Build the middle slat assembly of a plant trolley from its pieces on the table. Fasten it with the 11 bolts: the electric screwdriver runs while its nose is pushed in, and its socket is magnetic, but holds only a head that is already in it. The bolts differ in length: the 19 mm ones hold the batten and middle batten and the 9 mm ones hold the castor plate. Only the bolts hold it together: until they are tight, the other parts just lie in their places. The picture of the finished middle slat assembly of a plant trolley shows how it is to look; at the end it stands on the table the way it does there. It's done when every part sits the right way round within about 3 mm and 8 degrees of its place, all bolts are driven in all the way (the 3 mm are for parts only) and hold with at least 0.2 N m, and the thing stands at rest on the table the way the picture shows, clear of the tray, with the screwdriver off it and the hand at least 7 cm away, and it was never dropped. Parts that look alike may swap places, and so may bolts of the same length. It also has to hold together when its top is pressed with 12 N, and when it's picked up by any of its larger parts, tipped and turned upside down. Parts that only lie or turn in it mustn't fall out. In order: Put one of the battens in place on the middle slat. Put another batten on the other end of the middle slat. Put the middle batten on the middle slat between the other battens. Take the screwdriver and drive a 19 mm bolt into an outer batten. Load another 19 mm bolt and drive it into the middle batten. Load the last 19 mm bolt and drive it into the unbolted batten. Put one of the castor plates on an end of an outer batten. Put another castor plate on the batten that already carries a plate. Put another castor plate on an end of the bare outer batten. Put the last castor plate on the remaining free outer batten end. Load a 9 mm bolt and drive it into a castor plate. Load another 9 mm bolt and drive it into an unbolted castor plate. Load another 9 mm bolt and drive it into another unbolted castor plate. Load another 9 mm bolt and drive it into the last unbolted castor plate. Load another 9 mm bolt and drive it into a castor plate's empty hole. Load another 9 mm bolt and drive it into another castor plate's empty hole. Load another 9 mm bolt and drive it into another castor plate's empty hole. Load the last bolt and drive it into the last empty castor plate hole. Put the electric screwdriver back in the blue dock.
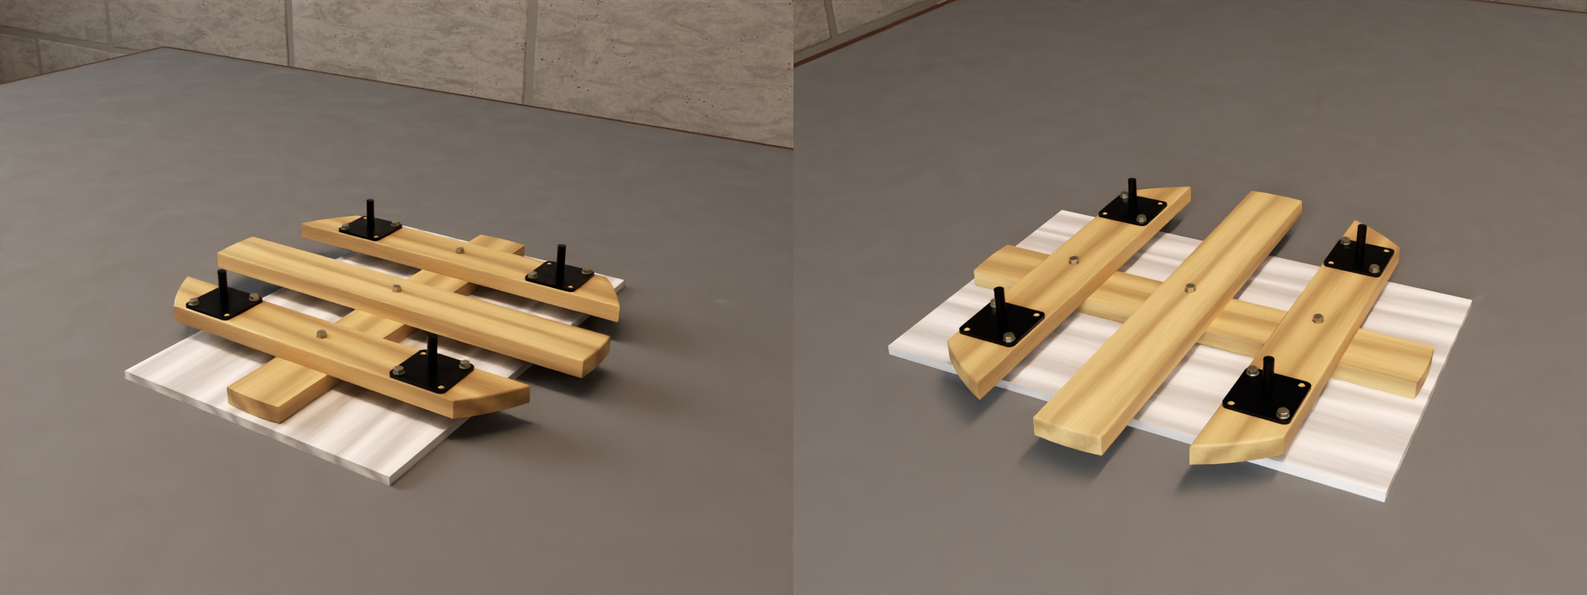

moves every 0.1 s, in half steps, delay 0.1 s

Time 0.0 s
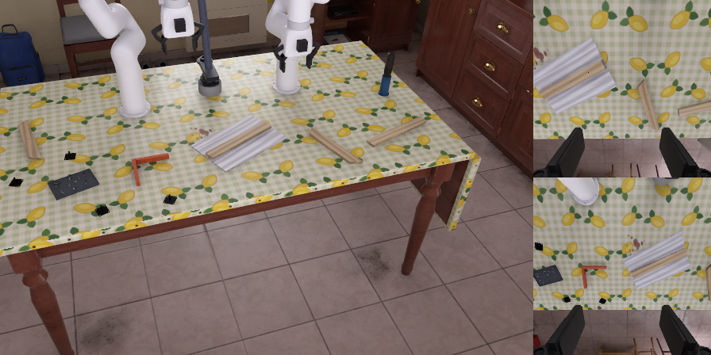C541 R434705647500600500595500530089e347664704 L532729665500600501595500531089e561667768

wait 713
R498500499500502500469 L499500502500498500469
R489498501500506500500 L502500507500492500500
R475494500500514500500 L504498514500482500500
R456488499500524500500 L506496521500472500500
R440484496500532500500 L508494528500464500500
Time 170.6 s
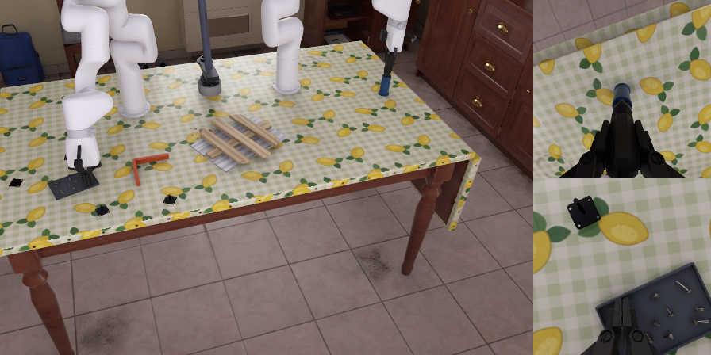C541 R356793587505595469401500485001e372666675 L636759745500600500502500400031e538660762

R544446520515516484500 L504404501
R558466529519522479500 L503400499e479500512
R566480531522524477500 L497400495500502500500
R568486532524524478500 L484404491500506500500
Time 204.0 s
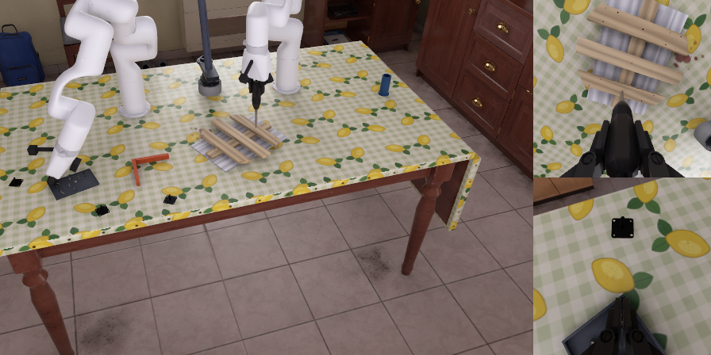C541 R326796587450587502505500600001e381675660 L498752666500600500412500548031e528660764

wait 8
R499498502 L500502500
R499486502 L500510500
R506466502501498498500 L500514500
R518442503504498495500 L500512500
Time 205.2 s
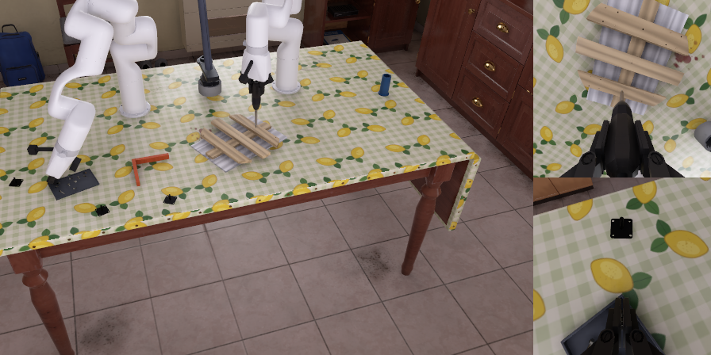C541 R326794587450587503505500600001e381674662 L498753666500600500412500548031e528660763

R542440513508496488500 L500508500
R574454523513492479500 L500510500
R597476532517488474500 L502512501
R609484534518486470500 L501514503
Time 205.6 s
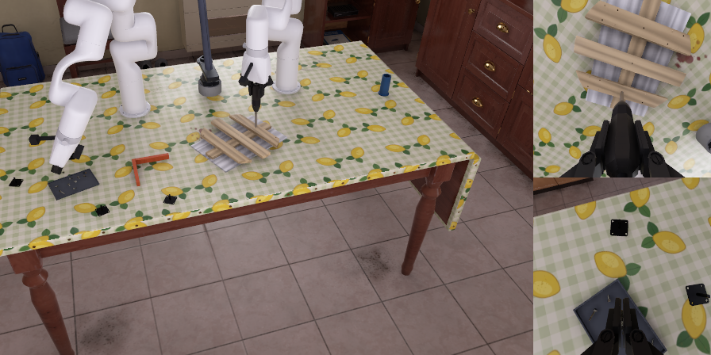C541 R337784590459591506500494600001e378667672 L498754666500600500412500548031e528660762

R610486536518486468500 L501512503
R610486536516484467500
R609488534515484467500
R611488535515484467500 L502510501
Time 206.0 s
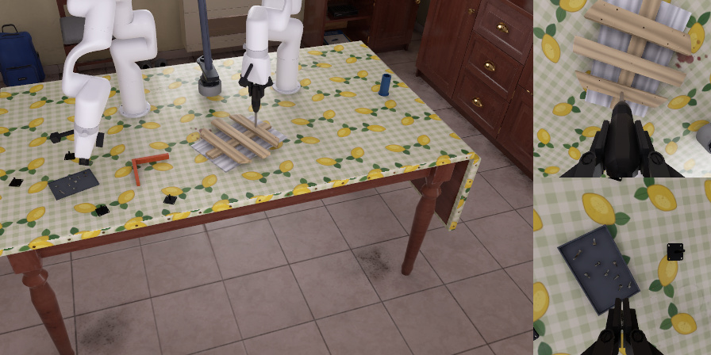C541 R358781598478597513487484598001e377664680 L498755666500600500412500548031e528660762

R611486535513486464500
R611486535511486466500 L501510503
R610486536509486465500 L501510503
R613486535509484465500
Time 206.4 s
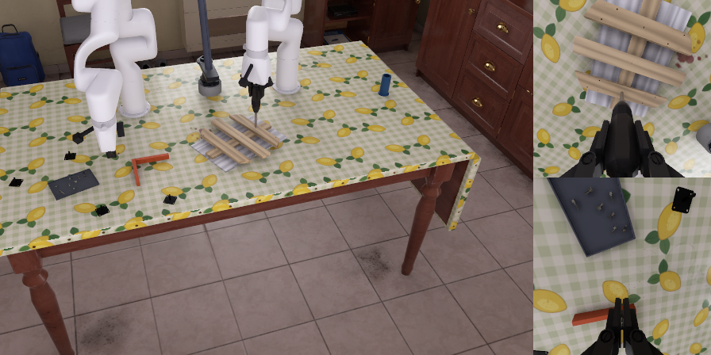C541 R378779604496598519475481595001e377663683 L498755666500600500412500548031e528660762

R606486535509484465500
R609486534507484463500 L502510501
R607486533505486464500
R609486534503486463500
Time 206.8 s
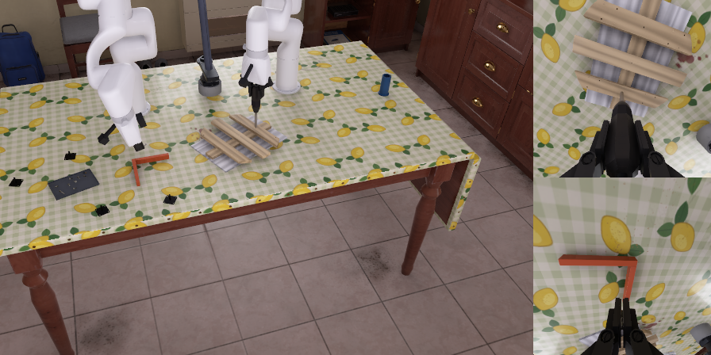C541 R400776611517595525460484590001e378662686 L498755666500600500412500548031e528660762

R606486535503486463500 L501510503
R603486532502488465500
R595488532501490469500
R577492528501494477500 L502510501
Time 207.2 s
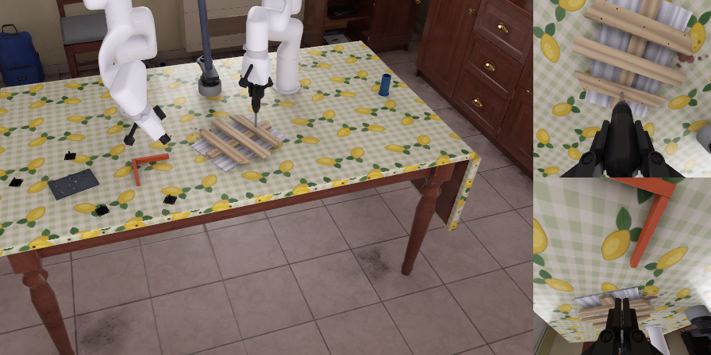C541 R425772619539587530447495585001e379662688 L498755666500600500412500548031e528660762

R556496524500498485500
R536498518 L502510501
R523500513
R510500507 L501510503
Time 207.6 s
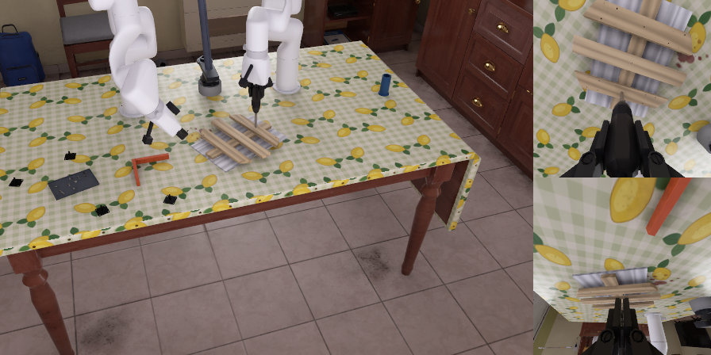C541 R435771624546583531445499583001e380661689 L498756666500600500412500548031e528660761

R505500504
hold
L502510501
R501500498
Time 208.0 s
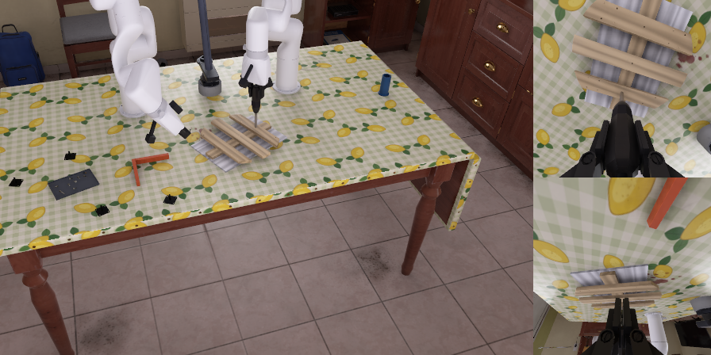C541 R436771624546583531445499584001e380661689 L498756666500600500412500548031e528660762

L502510501
hold
hold
L501510503
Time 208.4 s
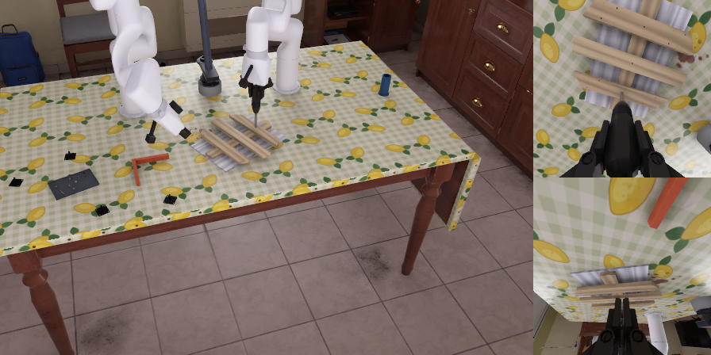C541 R436771624546583531445499584001e380661689 L498756666500600500412500548031e528660761

hold
hold
L502510501
hold
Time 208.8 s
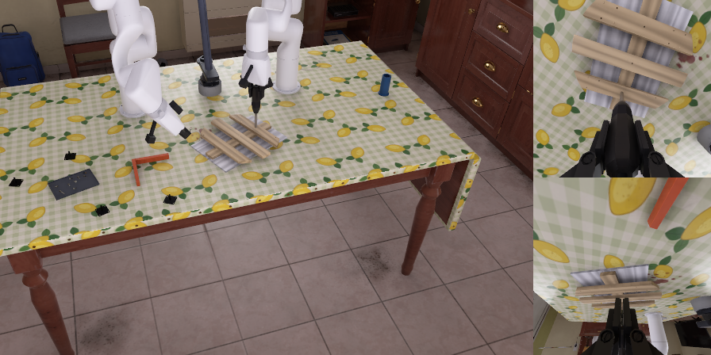C541 R436771624546583531445499584001e380661689 L498756666500600500412500548031e528660762

hold
L501510503
hold
hold
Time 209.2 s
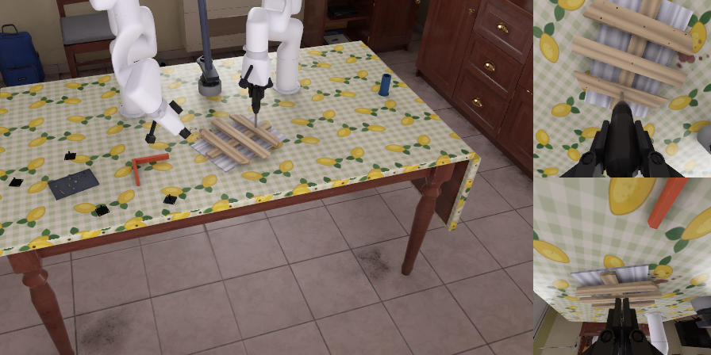C541 R436771624546583531445499584001e380661689 L498756666500600500412500548031e528660761

L502510501
hold
hold
L501510503
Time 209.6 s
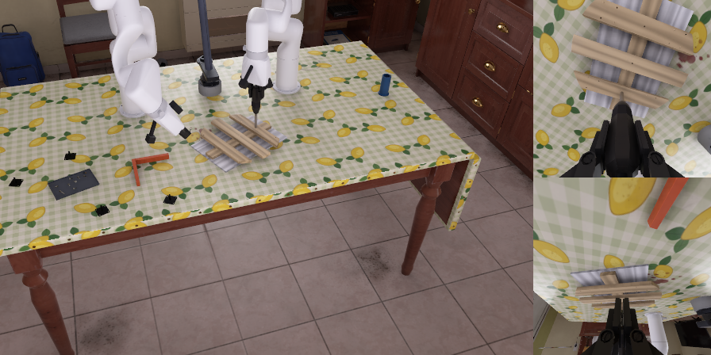C541 R436771624546583531445499584001e380661689 L498756666500600500412500548031e528660761

hold
hold
hold
hold
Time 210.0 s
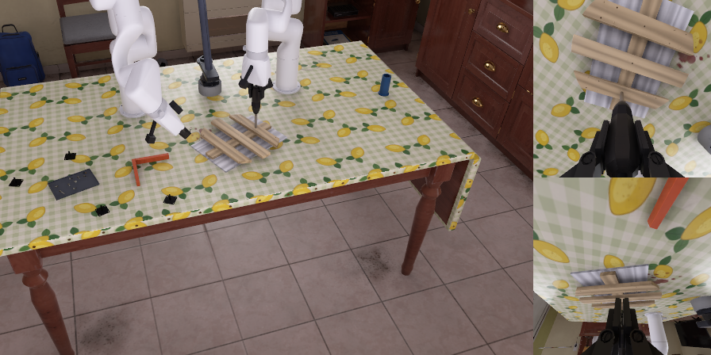C541 R436771624546583531445499584001e380661689 L498757666500600500412500548031e528660761

hold
hold
hold
hold
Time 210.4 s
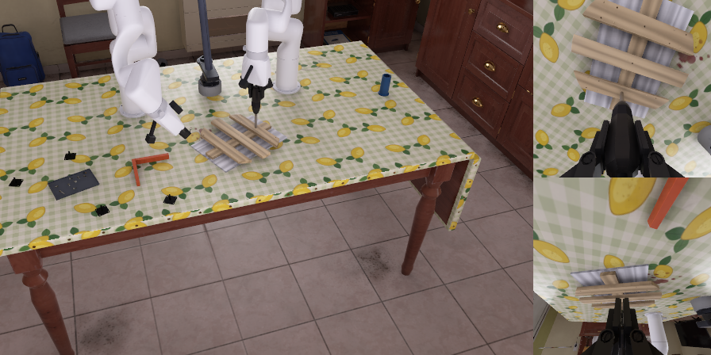C541 R436771624546583531445499584001e380661689 L498757666500600500412500548031e528660761

hold
hold
hold
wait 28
L510508501499500502500
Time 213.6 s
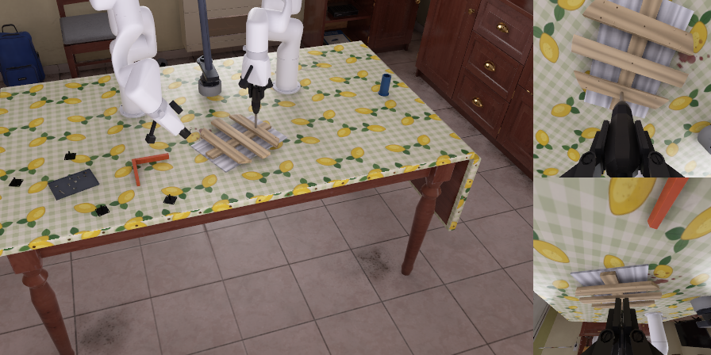C541 R436771624546583531445499584001e380661689 L498757666500600500412500548031e528660761

L520504502498500508500
L532504504498500514500
L538506506497500518500
L541508504498500520500
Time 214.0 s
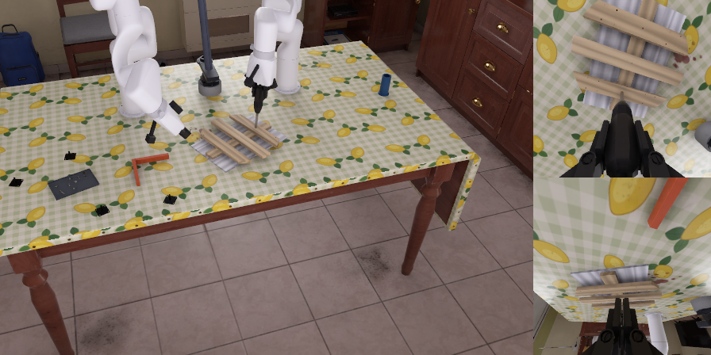C541 R436771624546583531445499584001e380661689 L502756666488599499413490549031e530660765

L542510505497498522500
L541512504497498522500
L536512505497498522500
L527510502498500518500
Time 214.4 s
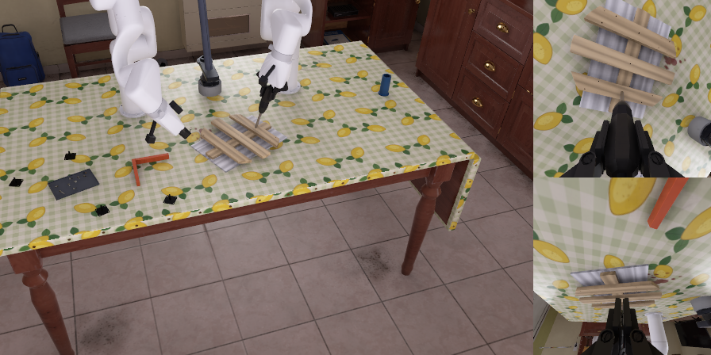C541 R436771624546583531445499584001e380661689 L509757667470596497416476549031e532661768

L520506504498500514500
L510494501500500508500
L502476501
L490450491500502500500
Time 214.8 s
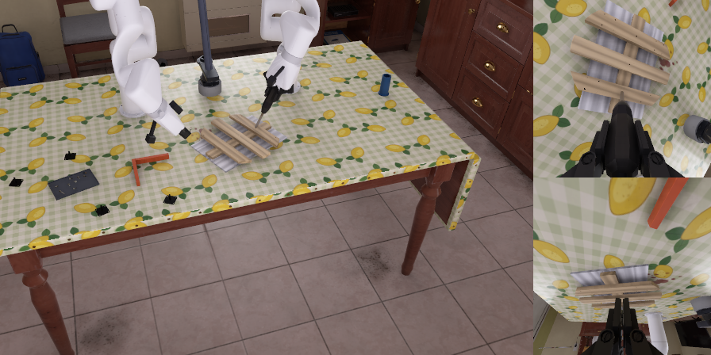C541 R436771624546583531445499584001e380661689 L512758667462592496419469549031e533661768

L477430480496504499500
L452434464492510498500
L428448450489514496500
L412460441487516494500
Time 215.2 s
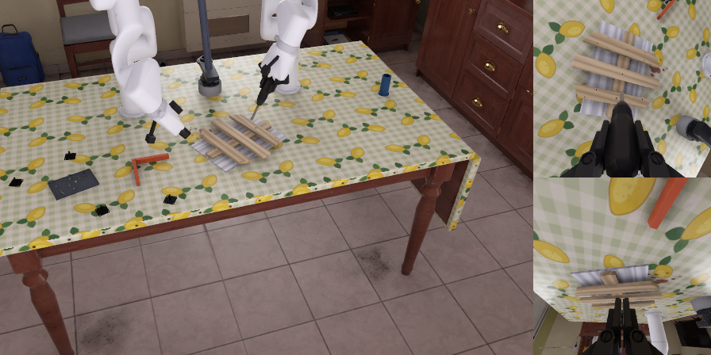C541 R436771624546583531445499584001e380661689 L503745661464593494421472555031e533660767

L409460436485516493500
L411462435485516495500
L413464437485516495500
L409462436485516493500
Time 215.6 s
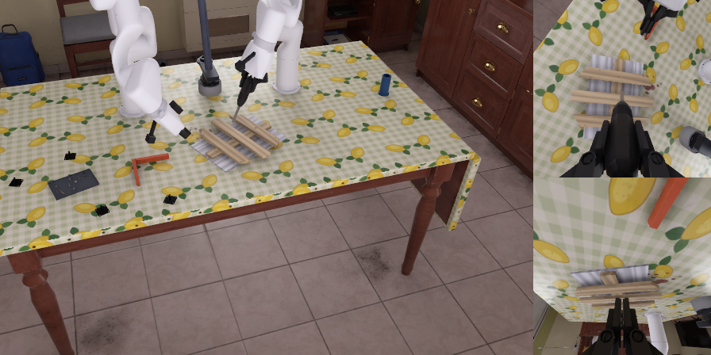C541 R436771624546583531445499584001e380661689 L485737648467594489427482566031e530660756

L409462436485516493500
L413464437485516493500
L415464438485516493500
L424474447487512494500
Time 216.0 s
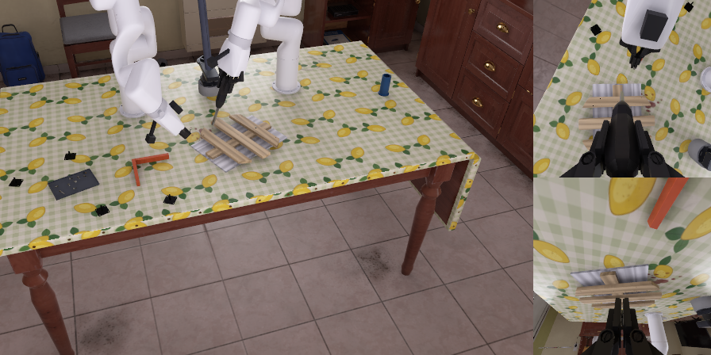C541 R436771624546583531445499584001e380661689 L469731636470594485434491574031e526660746

L436490455491510495500
L459506470494506498500
L478512485
L492512493497502501500
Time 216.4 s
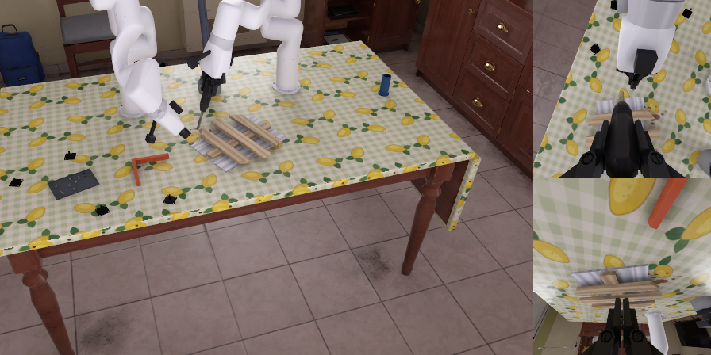C541 R436771624546583531445499584001e380661689 L457730628472594482438497579031e522663735

L497508497
L501504498
hold
hold
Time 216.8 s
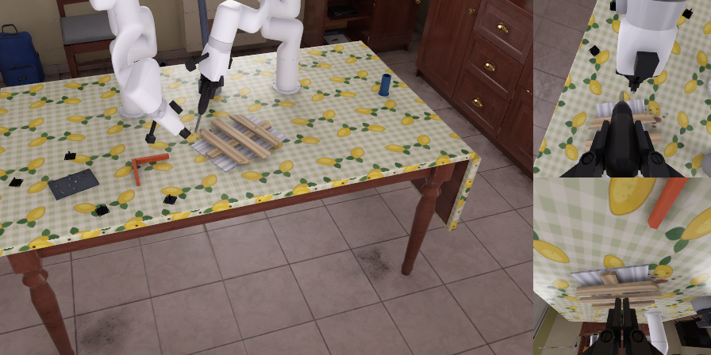C541 R436771624546583531445499584001e380661689 L456732627472594481439498579031e521663734

hold
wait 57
R503500497498506499500
R506500494494514498500
R510500488491522495500
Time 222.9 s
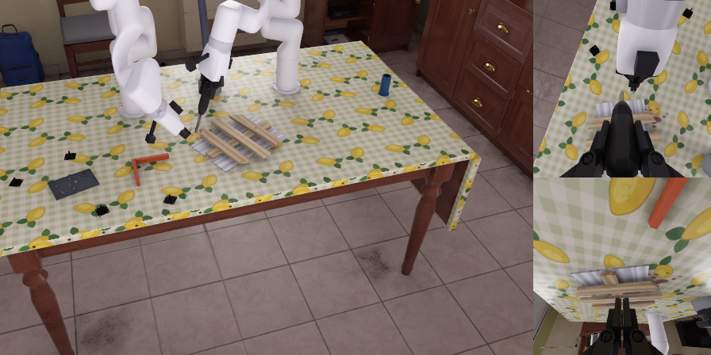C541 R436771624547583529448500585001e379661690 L456732627472594481439498579031e521663734

R513500485489530495500
R514498483490534493500
R515498486490534493500
R510498488492526493500
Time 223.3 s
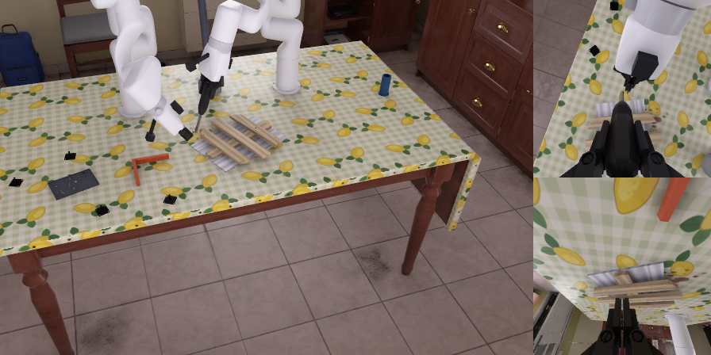C541 R439771621554583515464507593001e378660694 L456732627472594481439498579031e521663734

R509500492495518496500
R502500494497512497500
R503498499
hold
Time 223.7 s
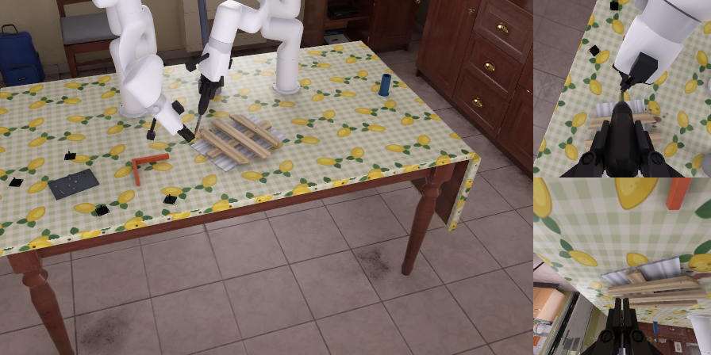C541 R440771619558581503479512597001e377660697 L456732627472594481439498579031e521663734

R503496499
R502496501
R502496501
R502496501
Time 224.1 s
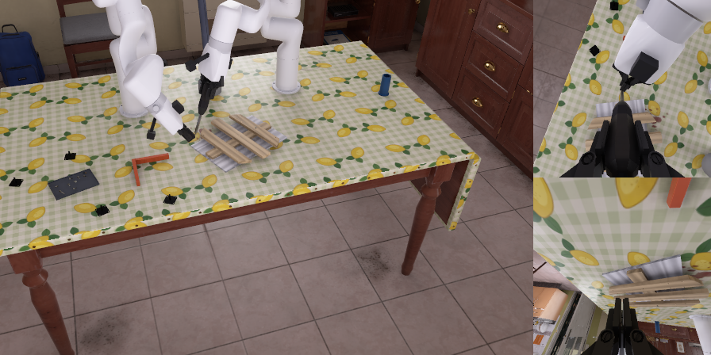C541 R441770619559581503479512597001e377660697 L456732627472594481439498579031e521663734

R504496501
hold
hold
R500498500 L500498500
